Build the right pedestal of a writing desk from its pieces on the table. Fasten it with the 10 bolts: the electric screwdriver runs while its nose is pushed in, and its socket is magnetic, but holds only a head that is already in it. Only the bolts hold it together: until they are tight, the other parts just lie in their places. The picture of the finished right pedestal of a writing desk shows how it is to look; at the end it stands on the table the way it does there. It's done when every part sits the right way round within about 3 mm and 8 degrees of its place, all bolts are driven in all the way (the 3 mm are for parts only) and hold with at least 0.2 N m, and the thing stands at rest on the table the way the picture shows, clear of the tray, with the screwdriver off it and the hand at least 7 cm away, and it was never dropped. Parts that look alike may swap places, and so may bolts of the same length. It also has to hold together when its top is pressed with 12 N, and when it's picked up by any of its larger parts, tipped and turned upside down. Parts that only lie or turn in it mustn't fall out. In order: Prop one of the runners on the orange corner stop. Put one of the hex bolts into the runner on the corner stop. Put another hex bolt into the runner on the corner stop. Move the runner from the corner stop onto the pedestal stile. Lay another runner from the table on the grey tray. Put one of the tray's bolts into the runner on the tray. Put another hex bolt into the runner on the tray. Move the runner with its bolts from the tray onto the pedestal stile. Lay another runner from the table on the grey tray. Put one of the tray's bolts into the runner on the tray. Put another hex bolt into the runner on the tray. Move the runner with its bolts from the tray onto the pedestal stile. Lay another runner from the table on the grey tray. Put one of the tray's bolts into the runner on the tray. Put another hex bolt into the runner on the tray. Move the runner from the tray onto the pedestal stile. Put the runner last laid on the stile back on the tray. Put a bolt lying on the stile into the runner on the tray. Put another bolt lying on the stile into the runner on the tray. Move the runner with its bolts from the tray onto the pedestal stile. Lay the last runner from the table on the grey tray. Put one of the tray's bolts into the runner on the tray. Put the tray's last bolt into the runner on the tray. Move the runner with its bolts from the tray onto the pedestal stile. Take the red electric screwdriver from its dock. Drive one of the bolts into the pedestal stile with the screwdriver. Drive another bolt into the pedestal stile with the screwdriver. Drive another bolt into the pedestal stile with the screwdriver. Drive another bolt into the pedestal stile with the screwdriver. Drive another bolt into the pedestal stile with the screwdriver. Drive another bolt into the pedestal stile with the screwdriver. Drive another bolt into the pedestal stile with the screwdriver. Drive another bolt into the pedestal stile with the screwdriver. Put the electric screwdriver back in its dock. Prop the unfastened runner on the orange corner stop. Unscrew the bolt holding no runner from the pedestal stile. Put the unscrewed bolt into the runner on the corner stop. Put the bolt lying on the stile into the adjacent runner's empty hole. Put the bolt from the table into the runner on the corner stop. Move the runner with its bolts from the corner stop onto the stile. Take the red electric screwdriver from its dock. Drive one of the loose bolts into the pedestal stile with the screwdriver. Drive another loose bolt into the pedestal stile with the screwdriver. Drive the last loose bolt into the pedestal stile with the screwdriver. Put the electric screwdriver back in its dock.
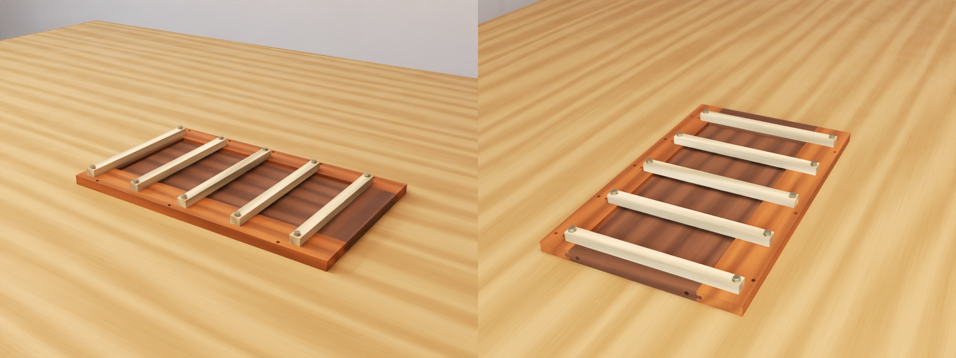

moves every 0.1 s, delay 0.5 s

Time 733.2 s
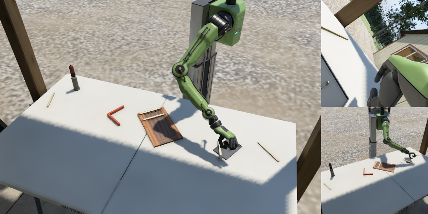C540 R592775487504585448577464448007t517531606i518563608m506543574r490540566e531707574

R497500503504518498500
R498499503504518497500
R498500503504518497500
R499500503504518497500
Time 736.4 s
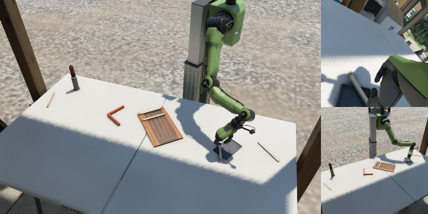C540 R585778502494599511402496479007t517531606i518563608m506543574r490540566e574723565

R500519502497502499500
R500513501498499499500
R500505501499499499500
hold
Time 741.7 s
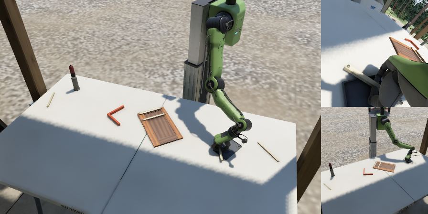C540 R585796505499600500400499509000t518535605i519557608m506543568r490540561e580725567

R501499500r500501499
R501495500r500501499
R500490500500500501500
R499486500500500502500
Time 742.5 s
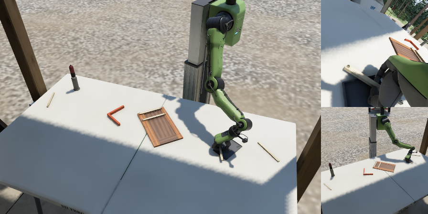C540 R585794505498600500400498509001t518535606i519556608m506544564r490542557e580725567

hold
hold
hold
hold
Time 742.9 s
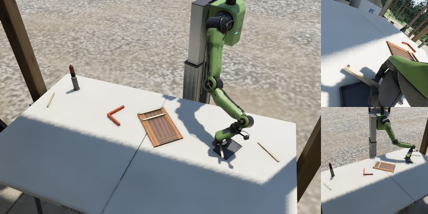C540 R585788505496600500400496509001t518535606i519556608m506544564r490542557e578725567

Ri500496498
hold
hold
hold
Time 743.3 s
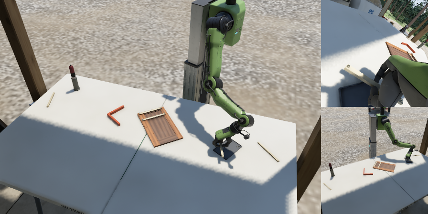C540 R585788505496600500400496509001t518535606i519556608m506544564r490542557e578725567

hold
hold
hold
hold
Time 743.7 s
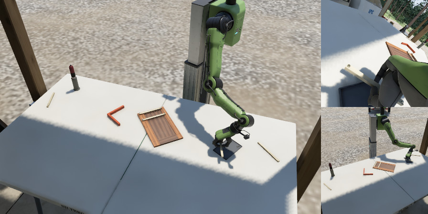C540 R585788505496600500400496509001t518535606i518556608m506544564r490542557e578725567

hold
hold
hold
hold
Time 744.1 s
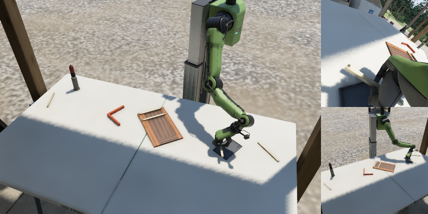C540 R585788505496600500400496509001t518535606i518556608m506544564r490542557e578725567

hold
hold
hold
hold
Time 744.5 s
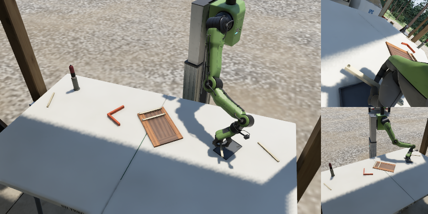C540 R585788505496600500400496509001t518535606i518556608m506544564r490542557e578725567

hold
hold
hold
hold
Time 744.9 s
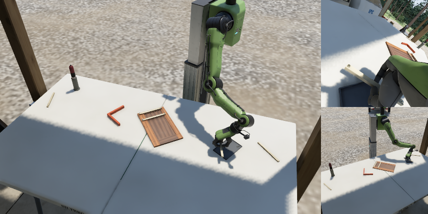C540 R585788505496600500400496509001t518535606i518556608m506544564r490542557e578725567

hold
hold
hold
Ri501496497
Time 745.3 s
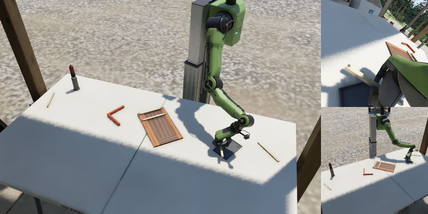C540 R585788505496600500400496509001t518535606i518556608m506544564r490542557e578725567

hold
hold
Rt500503500
hold
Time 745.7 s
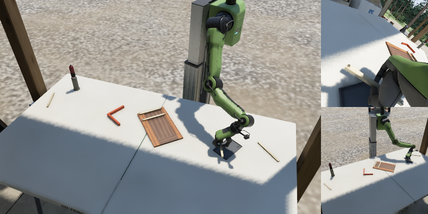C540 R585788505496600500400496509001t518535606i518556608m506544564r490542557e578725567

hold
Rt501504498
hold
Ri501497499
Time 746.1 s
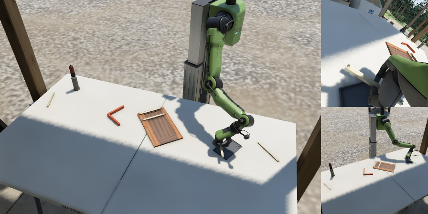C540 R585788505496600500400496509001t518534606i519556607m506544564r490542557e578725567

hold
R499498500i500497499
R497496499500500501500
R494493497500499501500
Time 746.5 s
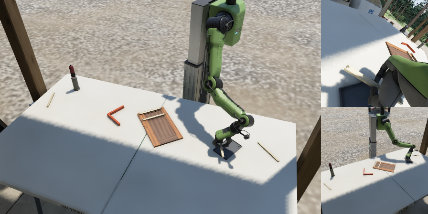C540 R585788505496600500400496509001t518534606i519556607m506544564r490542557e578725567

R490492496500498502500
R486491494500496502500
R483492492499495503500
R480494491498493503500
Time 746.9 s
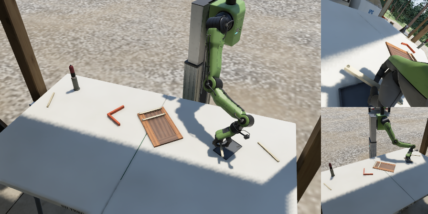C540 R584787505495600500401495509001t518535606i519556608m506544564r490542557e577725567

R478496490498491503500
R477498490498490503500
R478499490498490503500
R480499490498491503500
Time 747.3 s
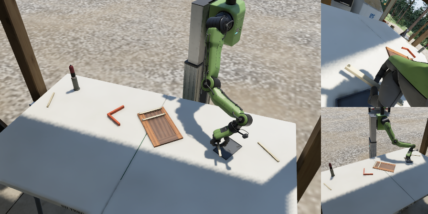C540 R579783502492600499400492504001t518535606i519556608m506544564r490542557e573723566

R480499491499491503500
R480499491499491503500
R482499492498491503500
R484500493499492503500
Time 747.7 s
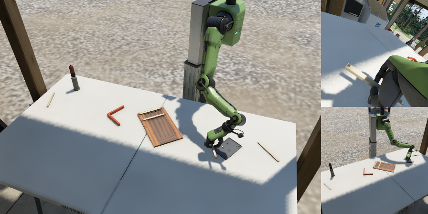C540 R569782497488599495401488490001t518535606i519556608m506544564r490542557e565722567

R486500494499493502500
R489500494499494502500
R492499496499496502500
R495499498500497501500
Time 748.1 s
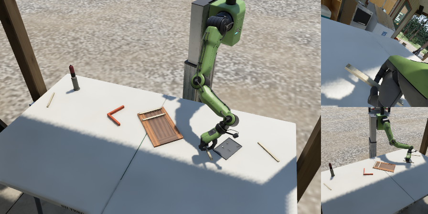C540 R560782493485598491404483477001t518535606i519556608m506544564r490542557e558720568

hold
R500500500
Rt500503499
R500500500
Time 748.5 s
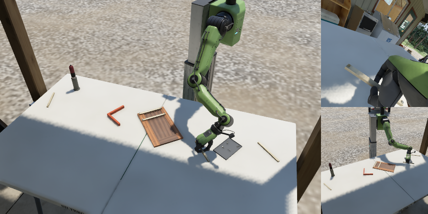C540 R556782490483598489407480469001t518535606i519556608m506544564r490542557e555719568

hold
R500496500
R500489500e500489500
R500481500e501480500
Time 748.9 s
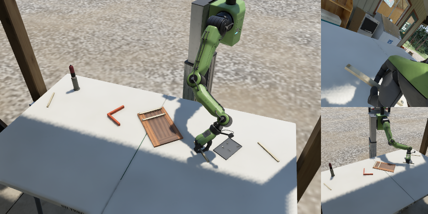C540 R555782490483598489408480467001t518535606i519556608m506544564r490542557e553719568

R500475501e501474500
R500475502e500474501
R499477501e500475501
R499483500e501480500
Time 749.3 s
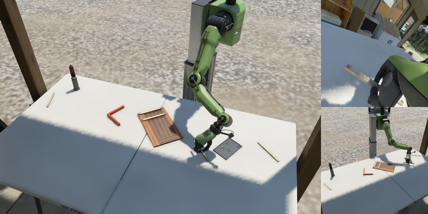C540 R555780490482598489408479467001t518534606i519556608m506544564r490542557e553717568

R500491500
hold
hold
hold
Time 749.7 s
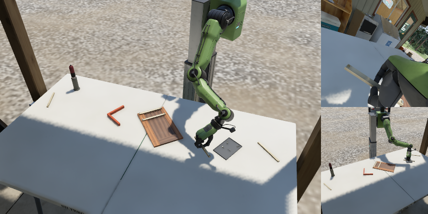C540 R555769490482598488408479467001t518534606i519556608m506544564r490542557e553707568

hold
hold
hold
B500500502
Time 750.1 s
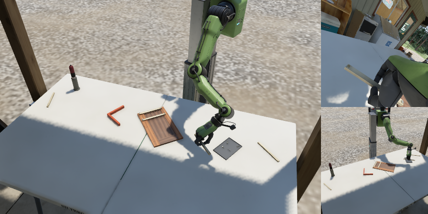C540 R555767490482598489408480467001t518534606i519556608m506544564r490542557e553704568

R503499500 B500500507
R508498499500499499500 B500500513
R511498499500498498500 B500500516
R509499499501498499500 B500500515
R503500500 B500500512
R497500501500500500500t500504498 B500500507
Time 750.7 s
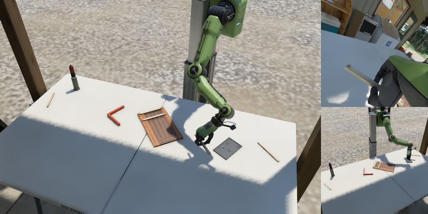C540 R556767489483598488408480466001t518534606i519556608m506544564r490542557e554704568

R492501501499501501500
R491501501499502501500 B499500500
R493501501
R495500501500501501500 B497500499
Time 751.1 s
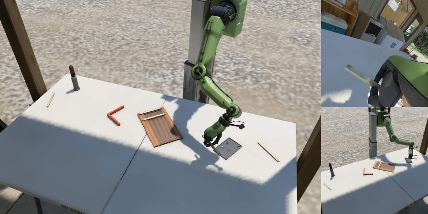C540 R567767488485598488410481460001t518534606i519556608m506544564r490542557e560704566

R498500500 B496500499
R499500500 B495500499
B494500499
B493500499
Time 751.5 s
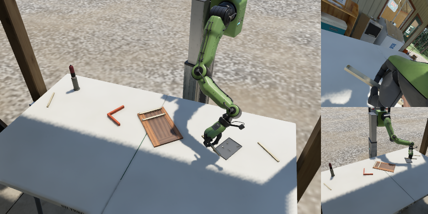C540 R565767488484598487410480462001t518535606i519556608m506544564r490542557e559704566

B493500499
B492500499
B491500499
B490500499
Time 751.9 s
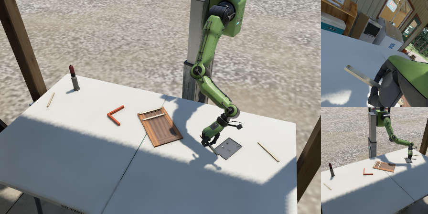C540 R562767489483598488410480462001t518535606i519556608m506544564r490542557e557704567

B489500499
B488500499
B488500499
B487500499
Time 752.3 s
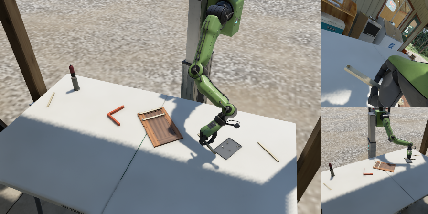C540 R559767491483598488410480462001t518535606i519556608m506544564r490542557e554704569

B486500499
B486500499
B486500499
B485500499
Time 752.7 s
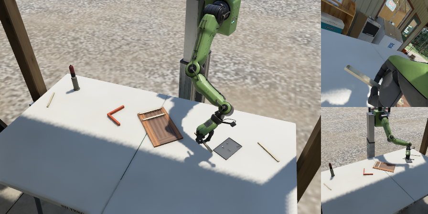C540 R556767494483598488410480462001t518535606i519556608m506544564r490542557e551704572

R500500500 B484500499
B484500499
B483500499
Rt501503499 B483500499
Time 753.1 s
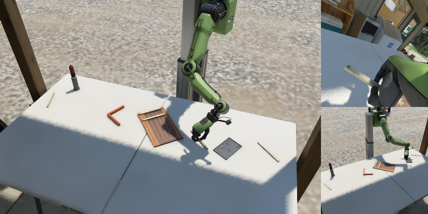C540 R550767498483598488410480463001t518535606i519556608m506544564r490542557e545704576

B483500498
B483500498
B483500499
B483500499
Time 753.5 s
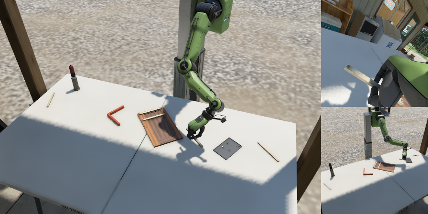C540 R544767503483598488409480463001t518535606i519556608m506544564r490542557e539704581

B483500499
B483500499
B483500500
R501499500 B483500500
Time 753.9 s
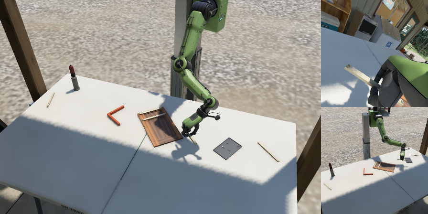C540 R537767507483598488409479463001t518535606i519556608m506544564r490542557e533704586

B483500499
R500500501 B483500499
B484500499
R500500500 B484500499
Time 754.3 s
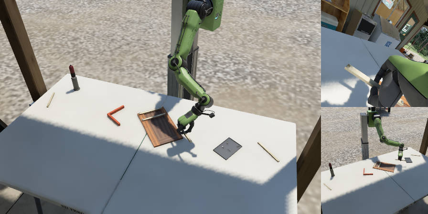C540 R531767512483598488409479463001t518535606i519556608m506544564r490542557e527704590

B485500499
B485500499
R501500500 B486500500
B486500500
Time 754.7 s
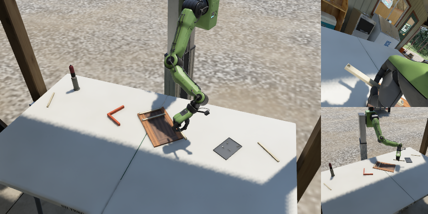C540 R525767517483598488409479464001t518535606i519556608m506544564r490542557e520704595

B487500500
B487500499
B488500499
B489500500
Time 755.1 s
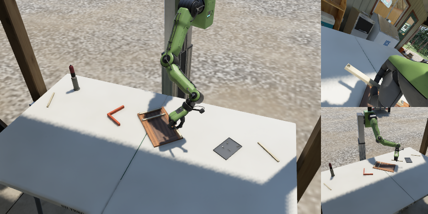C540 R519767521483598488409480464001t518535606i519556608m506544564r490542557e515704599

B490500500
B491500500
B491500500
B492500500
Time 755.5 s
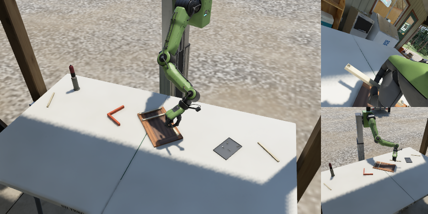C540 R514767524483598488409480464001t518535606i519556608m506544564r490542557e511704603

B493500500
B494500500
B495500500
B496500500
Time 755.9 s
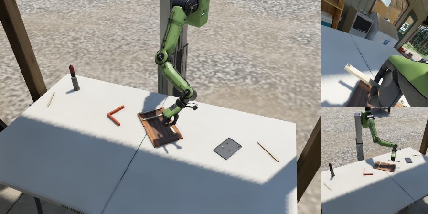C540 R511767527483598488409480464001t518535606i519556608m506544564r490542557e507704605

B497500500
B498500500
hold
hold
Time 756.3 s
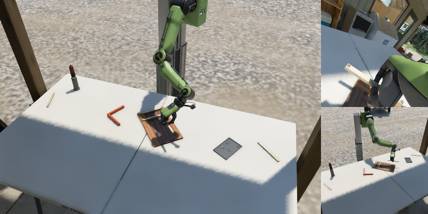C540 R509767529483598488409480464001t518535606i519556608m506544564r490542557e505704607

hold
hold
hold
hold
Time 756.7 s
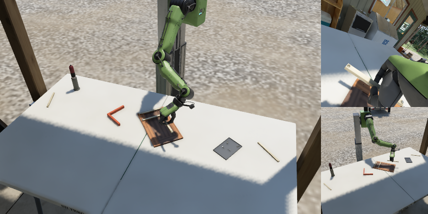C540 R508767529483598488409480464001t518535606i519556608m506544564r490542557e504704607

hold
hold
hold
hold
